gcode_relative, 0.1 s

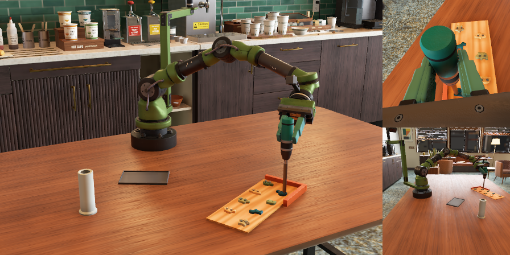R 523 -313 181, -14 -83 -54, -99 17 0, 32. Camera 664 -1599 605, -29 91 -30, 95 31 0

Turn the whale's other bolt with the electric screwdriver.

G91 G1 X0.0 Y0.0 Z0.0 A0.0 B0.0 C0.0 S0.0
